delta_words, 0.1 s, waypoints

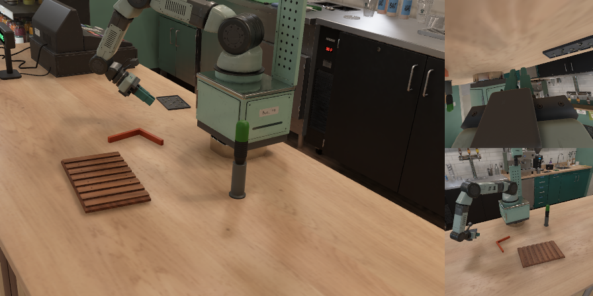R -232 674 1887, 80 60 -4, 5 1 100, 10. Camera 736, 2 41 91, 100 -6 0

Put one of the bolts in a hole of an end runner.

R right 13 down 9 away 48 cw 3 tipright 4
